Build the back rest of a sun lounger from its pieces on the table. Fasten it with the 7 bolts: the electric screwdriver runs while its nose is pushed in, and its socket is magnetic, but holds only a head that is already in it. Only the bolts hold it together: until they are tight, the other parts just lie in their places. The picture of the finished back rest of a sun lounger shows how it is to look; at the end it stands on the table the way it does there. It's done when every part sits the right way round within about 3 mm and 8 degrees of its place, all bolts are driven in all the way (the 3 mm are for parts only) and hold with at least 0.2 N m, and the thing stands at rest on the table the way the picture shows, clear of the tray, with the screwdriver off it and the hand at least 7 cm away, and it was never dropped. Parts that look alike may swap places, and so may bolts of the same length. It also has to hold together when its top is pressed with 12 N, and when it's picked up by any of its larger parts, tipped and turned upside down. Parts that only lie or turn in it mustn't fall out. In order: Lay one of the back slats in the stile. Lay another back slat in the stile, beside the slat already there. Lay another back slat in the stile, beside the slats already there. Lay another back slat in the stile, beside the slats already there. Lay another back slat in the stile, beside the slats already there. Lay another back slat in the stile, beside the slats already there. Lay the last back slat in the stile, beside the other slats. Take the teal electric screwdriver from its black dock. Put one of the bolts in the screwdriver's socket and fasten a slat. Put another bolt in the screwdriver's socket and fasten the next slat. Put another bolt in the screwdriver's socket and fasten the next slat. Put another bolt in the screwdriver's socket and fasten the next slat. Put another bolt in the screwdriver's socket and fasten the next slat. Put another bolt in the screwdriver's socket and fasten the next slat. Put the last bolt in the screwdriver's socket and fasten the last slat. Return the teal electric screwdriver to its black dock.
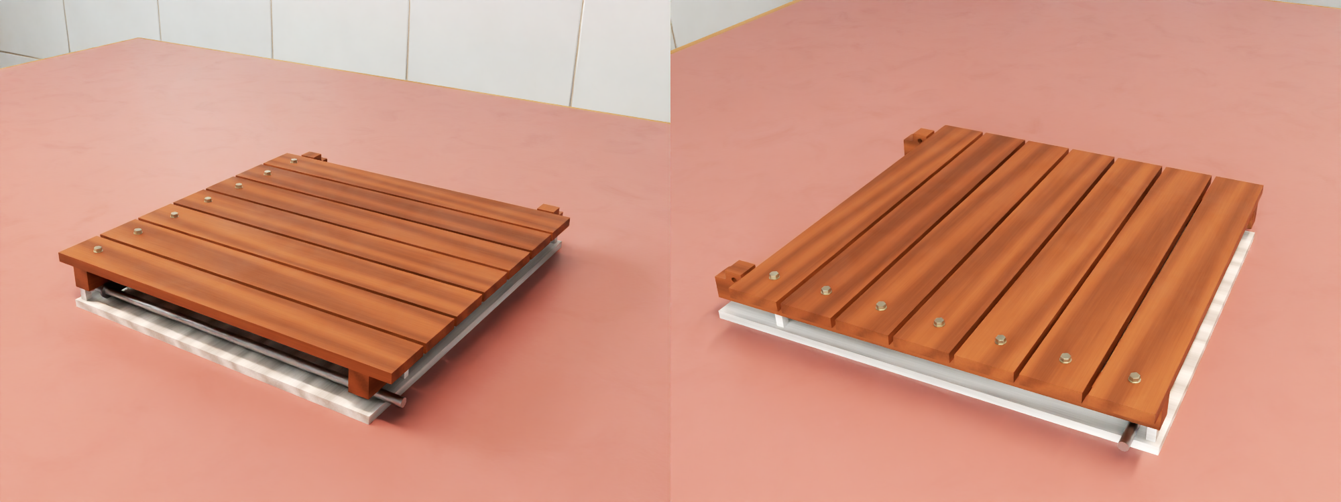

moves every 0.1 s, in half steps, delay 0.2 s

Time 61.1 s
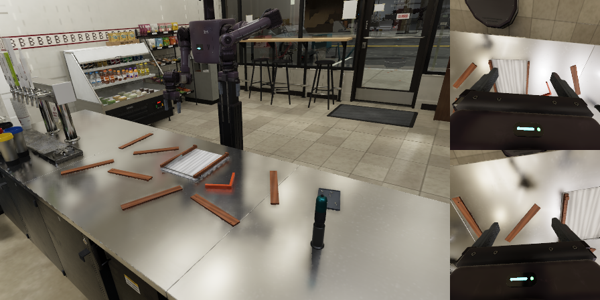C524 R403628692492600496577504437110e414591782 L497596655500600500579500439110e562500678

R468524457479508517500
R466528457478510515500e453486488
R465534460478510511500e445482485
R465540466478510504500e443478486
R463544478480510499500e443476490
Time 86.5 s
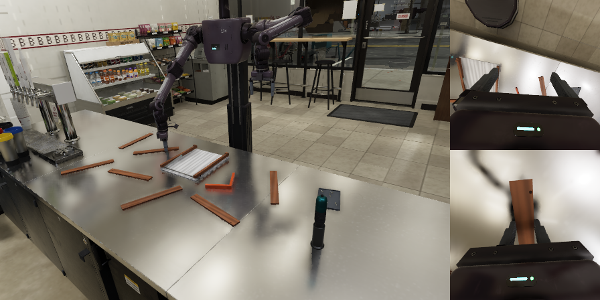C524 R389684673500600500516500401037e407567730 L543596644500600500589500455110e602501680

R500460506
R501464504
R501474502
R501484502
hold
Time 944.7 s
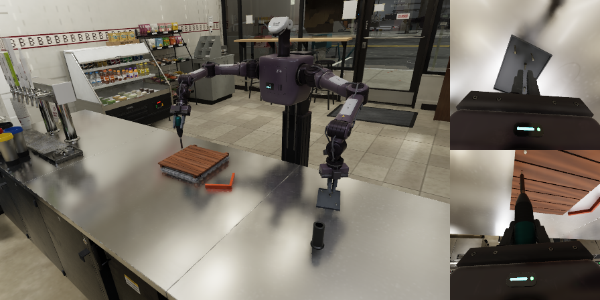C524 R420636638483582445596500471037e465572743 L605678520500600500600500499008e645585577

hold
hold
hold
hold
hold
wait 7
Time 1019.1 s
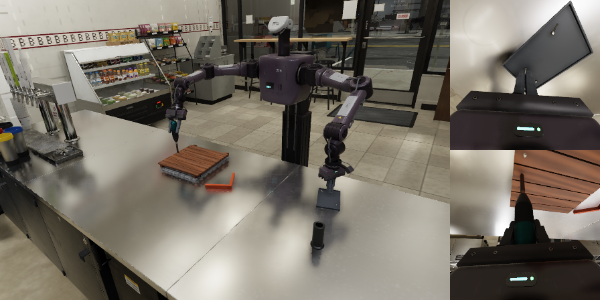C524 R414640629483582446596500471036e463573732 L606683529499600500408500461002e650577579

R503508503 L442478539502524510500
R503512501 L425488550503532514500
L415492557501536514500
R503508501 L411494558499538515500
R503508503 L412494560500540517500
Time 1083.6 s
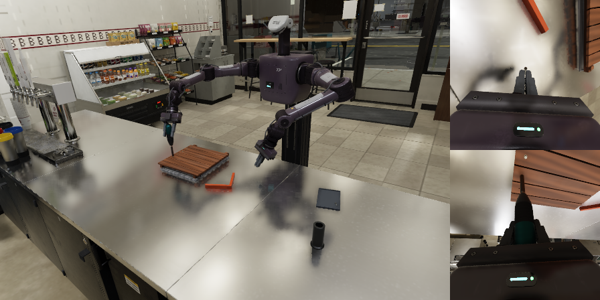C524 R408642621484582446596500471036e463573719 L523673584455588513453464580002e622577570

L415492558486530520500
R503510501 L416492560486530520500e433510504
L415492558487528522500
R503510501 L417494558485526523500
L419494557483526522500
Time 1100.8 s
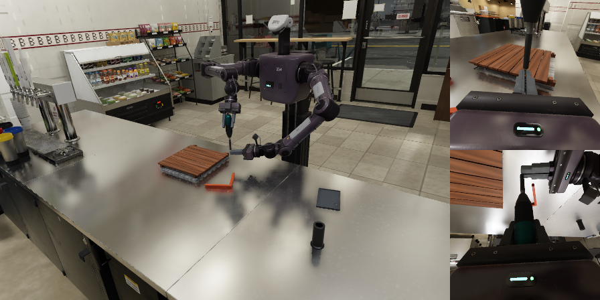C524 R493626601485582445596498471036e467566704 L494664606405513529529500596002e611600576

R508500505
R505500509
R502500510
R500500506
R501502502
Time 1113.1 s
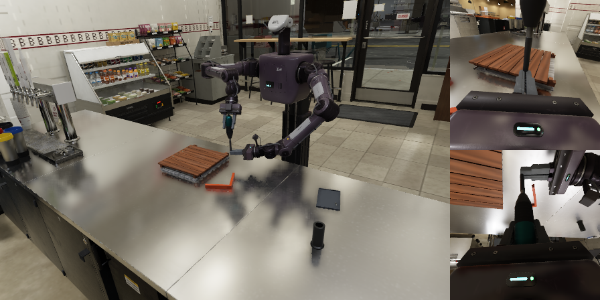C524 R493628602484582445596500471036e467566704 L494664606405512529529500596011e611600576

R499492503 L509502501
R498490505 L514500499
R485486506 L527502492506498493500
R469486508 L538502483515496488500
R442490512 L550504470529494480500e539474491
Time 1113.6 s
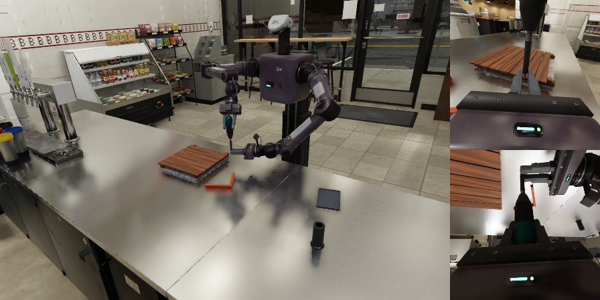C524 R491627602485582445596498471036e466567705 L498663605405513528528496596009e614599575

R431494510501500502500 L555504464545492472500
R414502510e491502538 L557506454558486462500
R406506513 L561510446567480457500
R401508515 L563510441573476455500
R399508516 L564512443574472452500
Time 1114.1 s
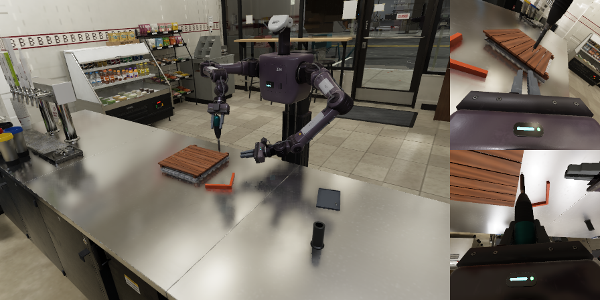C524 R469628604484582445596500471036e464567714 L513666592409530527505443582009e629590574

R398508514 L563510441570468454500
R398508514e498500511 L563510441568464454500
R401508515 L564510443568458454500e533474507
R401508515e500502496 L564510443566454453500
R403508516 L564510445562452455500e527488509
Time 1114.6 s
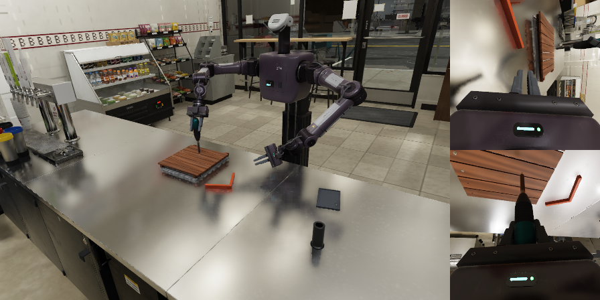C524 R443631607484582445596500471036e463569720 L529668576417550524457415529009e642581576

R404502512e502496478 L562502439559450458500
R405510515 L568512442558446456500
R404502513 L562506438556442457500
R415508514 L563510441552438458500
R426506509 L563508441549436460500
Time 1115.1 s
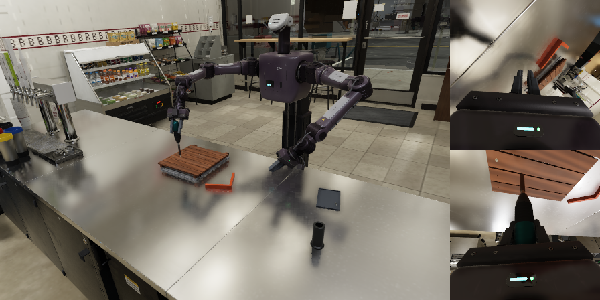C524 R416634611484582445596499472036e464569715 L547671559432570520430445455009e648577578

R447502508 L566508442547432460500
R469500508 L566506442543430462500
R487496505 L568506442539428463500
L565506441537426462504
L565506441533424464500
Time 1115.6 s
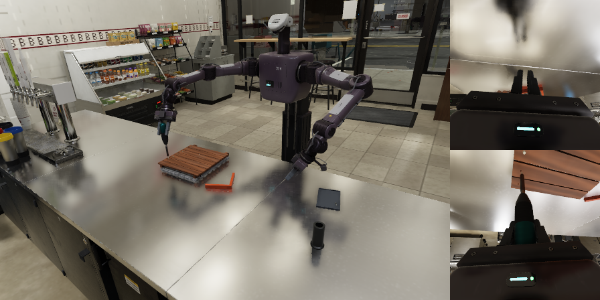C524 R402636612484582445596500471036e466570705 L565674542450585515469498405009e649576578

R502498506 L566506442529422465500
L566506442526420466500
L566506442521418466500
L566506442517416468500e459504484
Re502502493 L566506442512416470500
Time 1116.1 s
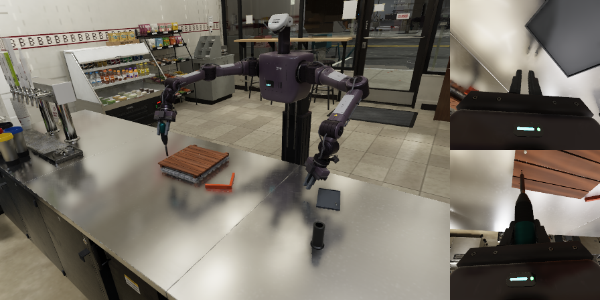C524 R402636612484582445596500471036e466570705 L583676525471595509547522415013e642577575

L566500438508414471500
L566502442506414472503
L558504452501424476500
L549502460499436481500
L537502473499454486500
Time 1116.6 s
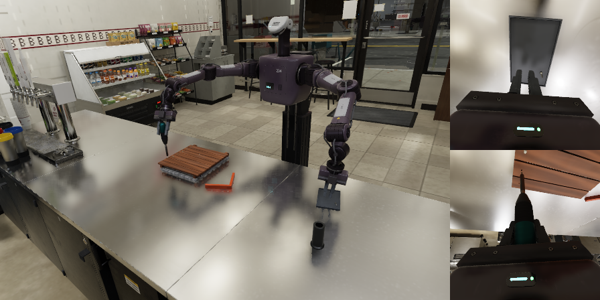C524 R402636612484582445596500471036e466570705 L601678508493600502597508477013e631580572

L523500482496470491503e449510496
L513498495498486494494
L503498503499496498500
hold
L502496506498500501504
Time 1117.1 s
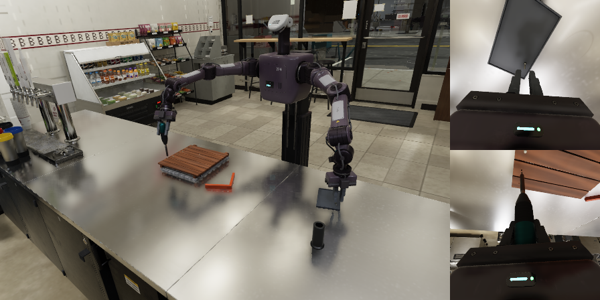C524 R402636612484582445596500471036e466569705 L606679503500600500600500503016e622583571

hold
hold
L498496505
hold
hold
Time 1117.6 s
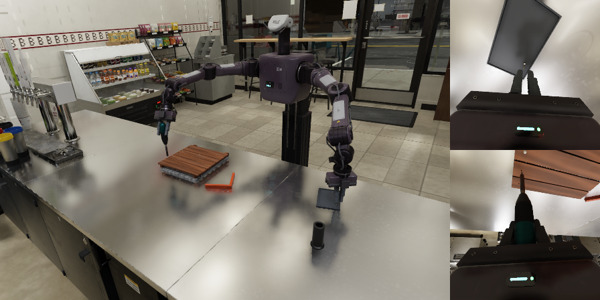C524 R402636612484582445596500471036e466569705 L606678503500600500600500503010e623582571

hold
hold
hold
hold
hold
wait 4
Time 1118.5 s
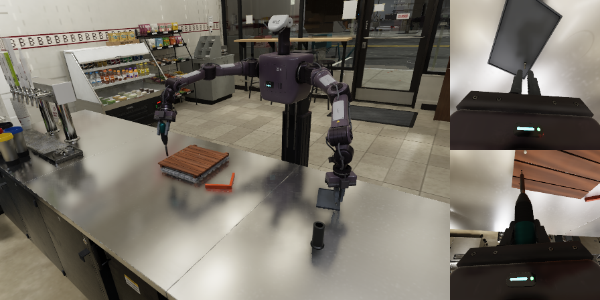C524 R402636612484582445596500471036e466569705 L606678502500600500600500503010e623582571

hold
hold
hold
hold
hold
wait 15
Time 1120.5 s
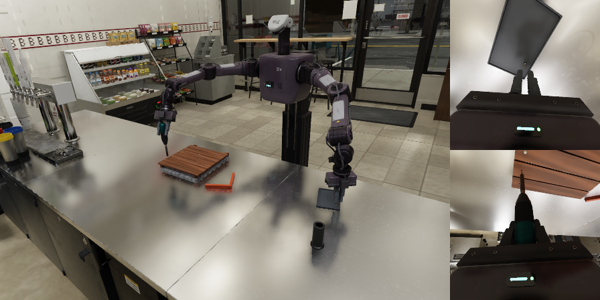C524 R402636612484582445596500471036e466569705 L606678502500600500600500503010e623582571

hold
hold
hold
hold
hold
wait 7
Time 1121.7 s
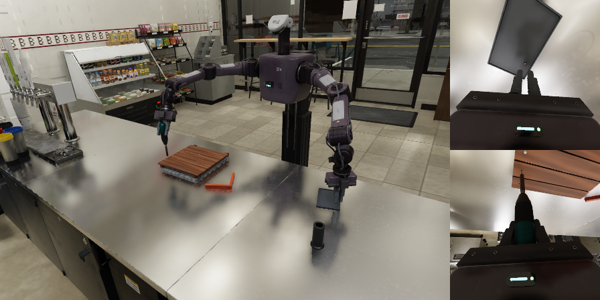C524 R402636612484582445596500471036e466569705 L606678502500600500600500503010e623582571

hold
hold
hold
hold
hold
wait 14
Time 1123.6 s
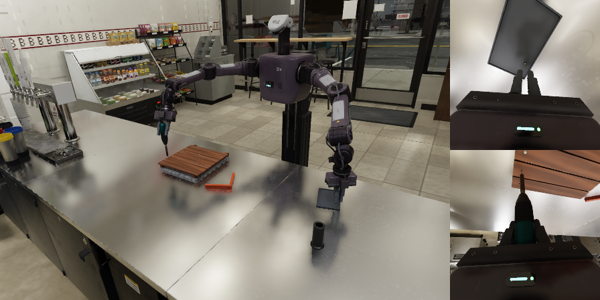C524 R402636612484582445596500471036e466569705 L606678502500600500600500503010e623582571

hold
hold
hold
hold
hold
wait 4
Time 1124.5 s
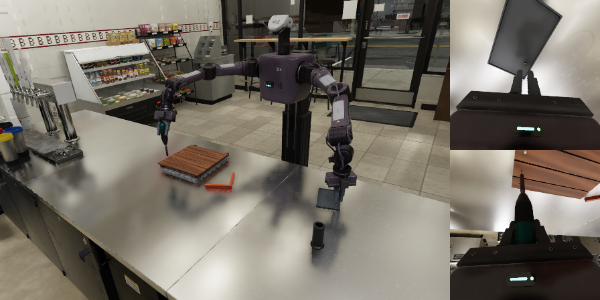C524 R402636612484582445596500471036e466569705 L606678502500600500600500503010e623582571

hold
hold
hold
hold
hold
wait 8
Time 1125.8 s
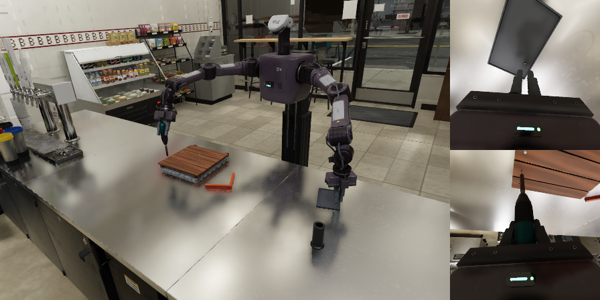C524 R402636612484582445596500471036e466569705 L606678502500600500600500503010e623582571

hold
hold
hold
hold
hold
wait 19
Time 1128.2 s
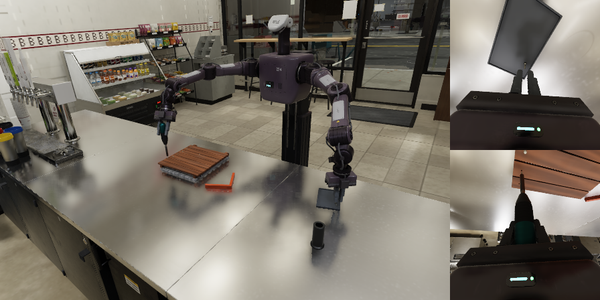C524 R402636612484582445596500471036e466569705 L606678502500600500600500503010e623582571

hold
hold
hold
hold
hold
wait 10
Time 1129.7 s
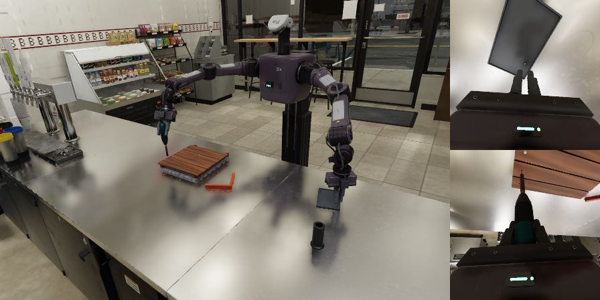C524 R402636612484582445596500471036e466569705 L606678502500600500600500503010e623582571

hold
hold
hold
hold
hold
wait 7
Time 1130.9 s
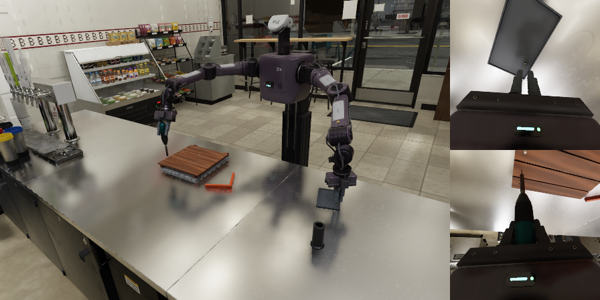C524 R402636612484582445596500471036e466569705 L606678502500600500600500503010e623582571

hold
hold
hold
hold
hold
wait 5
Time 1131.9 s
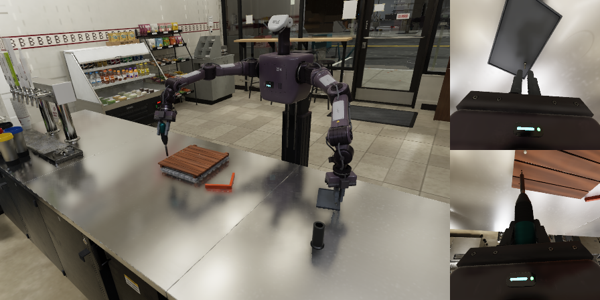C524 R402636612484582445596500471036e466569705 L606678502500600500600500503010e623582571

hold
hold
hold
hold
hold
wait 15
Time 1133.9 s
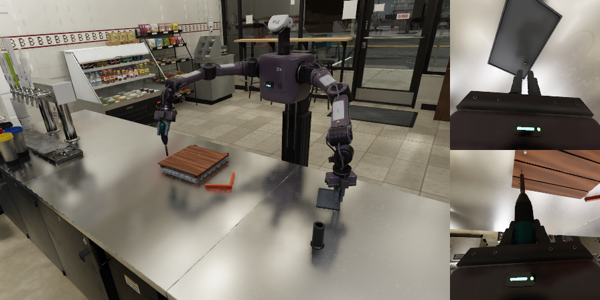C524 R402636612484582445596500471036e466569705 L606678502500600500600500503010e623582571

hold
hold
hold
hold
hold
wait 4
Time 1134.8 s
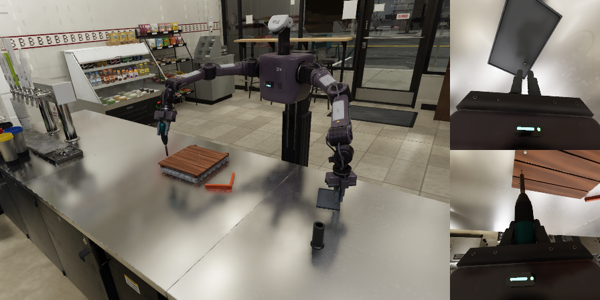C524 R402636612484582445596500471036e466569705 L606678502500600500600500503010e623582571

hold
hold
hold
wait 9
R502498506 L501502513
R503504507 L499512526502500499500
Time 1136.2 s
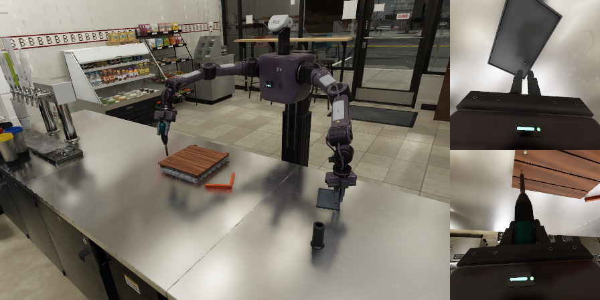C524 R402636612484582445596500471036e466569705 L606678502500600500600500503010e623582571

R505508507 L500520532
R503508507 L497518527
R502504506 L499516520
R501502504 L500512511
L500508504500502500490
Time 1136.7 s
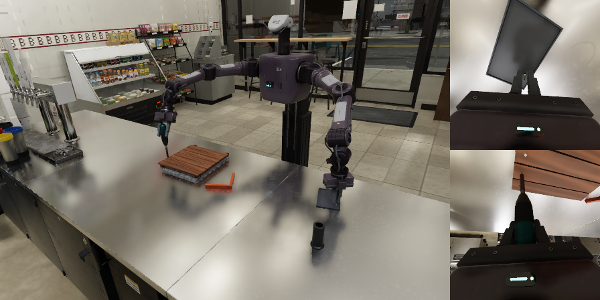C524 R402638613484582445596500471036e466570706 L606684508500600501600500503010e628583572

R503502503
R501500502 L500500504
hold
R502502499
hold
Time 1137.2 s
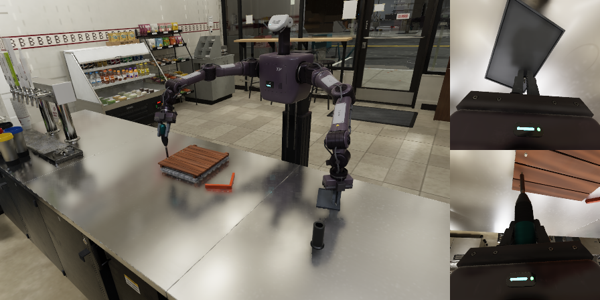C524 R402638612484582446596500471036e467570704 L606685508500600501600500502006e627584572

R502502499 L501496504
R500500500 L501494504
R500498500 L498492505
L490492508
R503494503 L487496510
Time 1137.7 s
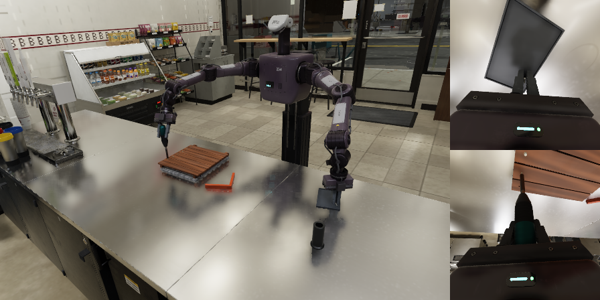C524 R402639611484583446596500471036e467570703 L605684508500600501600500502006e628584572

R502496506 L490498508
R502498506 L496500506
R503500507 L498502505
L500502504500500500514
L501498504500500500505
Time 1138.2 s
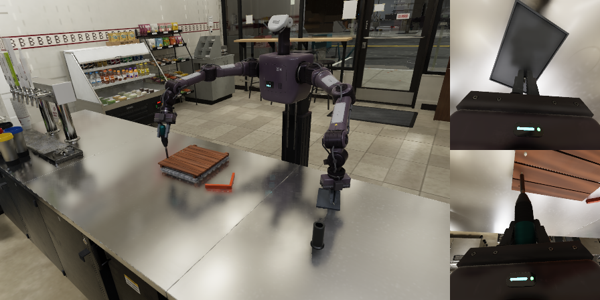C524 R402639612484582446596500471036e467571704 L603685509500600501600500502006e628584572

L501498504
hold
hold
hold
hold
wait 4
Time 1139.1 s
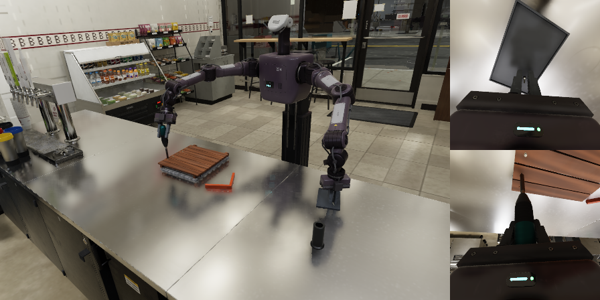C524 R402640612484582446596500471036e467571704 L603685509500600501600500502011e627584572

R502496506
hold
L500494504
L501492502
L502494493
L504496488
L502496484
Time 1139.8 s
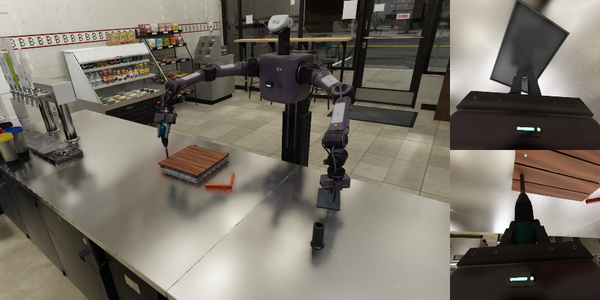C524 R402639612484582445596500471036e467571704 L603684508500600501600500502011e626584572

L503498486
L500498494
L502500499
R501496504499500503500 L501502504
hold
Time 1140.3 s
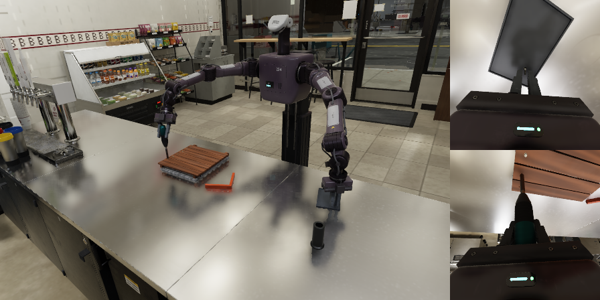C524 R402640612484582445596500471036e467571705 L603685504500600501600500502011e616587572

L501500508
hold
hold
L501500508500500500489
hold
hold
